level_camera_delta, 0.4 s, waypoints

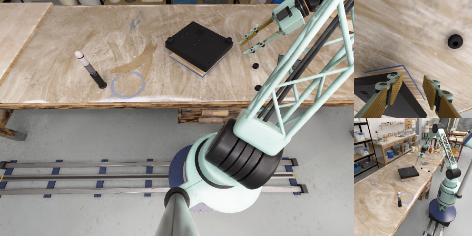R 397 544 705, -61 79 3, 25 23 -94, 54. Base. Head -26 65. Camera 653, 0 91 42, 100 0 0

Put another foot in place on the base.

R559532470511452451500 B500500500
